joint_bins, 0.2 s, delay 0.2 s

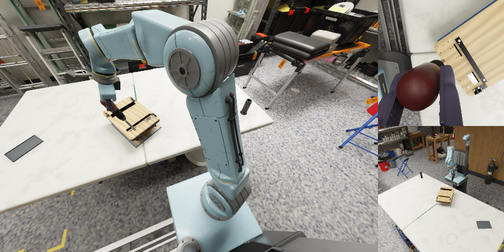R joints -21 18 14 86 -8 77 91, 468 324 328, 0 35 -94, 99 13 4, 34. Torso joints 425. Base. Camera 11 159 646, 59 -21 -78, -34 -94 0

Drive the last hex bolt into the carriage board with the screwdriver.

137 140 136 111 110 162 75 91 128 128 128 128
